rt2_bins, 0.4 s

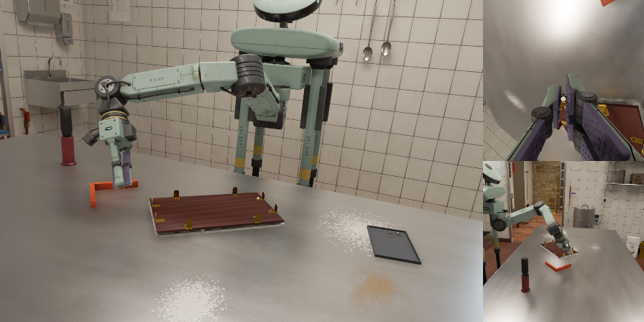R 813 -204 87, 45 44 -78, -83 -13 -55, 5. Base. Camera 1493 331 403, -91 -30 -29, -34 94 8

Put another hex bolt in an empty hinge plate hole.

0 130 142 128 136 165 84 254 128 128 128
